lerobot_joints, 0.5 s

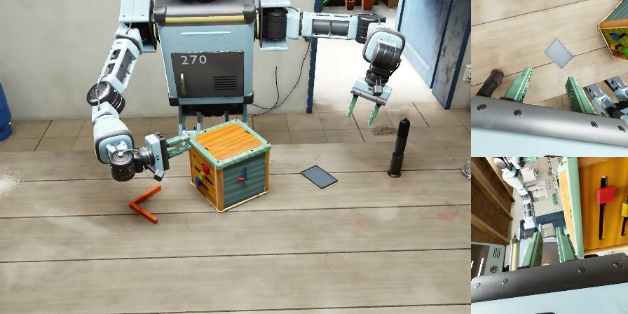R joints 81 19 -66 45 -29 99 -9, 512 -62 243, -52 85 1, -1 1 -100, 24. L joints 108 80 -85 92 104 -92 -12, 434 489 271, 0 -24 -97, -43 -88 22, 58. Torso joints 465. Base. Camera 1756 80 1049, -82 1 -57, 2 100 -2
{"right_j1.pos": 81.0, "right_j2.pos": 18.6, "right_j3.pos": -66.3, "right_j4.pos": 44.8, "right_j5.pos": -29.0, "right_j6.pos": 98.8, "right_j7.pos": -9.1, "right_grip.pos": 22, "left_j1.pos": 108.4, "left_j2.pos": 80.1, "left_j3.pos": -84.6, "left_j4.pos": 92.5, "left_j5.pos": 103.8, "left_j6.pos": -91.6, "left_j7.pos": -12.3, "left_grip.pos": 53, "t1.pos": 465.4, "forward.pos": 0.0, "left.pos": 0.0, "turn_left.pos": 0.0}

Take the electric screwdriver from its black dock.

{"right_j1.pos": 81.1, "right_j2.pos": 18.6, "right_j3.pos": -66.3, "right_j4.pos": 44.8, "right_j5.pos": -29.0, "right_j6.pos": 98.8, "right_j7.pos": -9.1, "right_grip.pos": 22, "left_j1.pos": 107.4, "left_j2.pos": 85.9, "left_j3.pos": -82.1, "left_j4.pos": 84.4, "left_j5.pos": 94.3, "left_j6.pos": -96.4, "left_j7.pos": -10.0, "left_grip.pos": 53, "t1.pos": 465.2, "forward.pos": 0.1, "left.pos": 0.1, "turn_left.pos": 0.0}
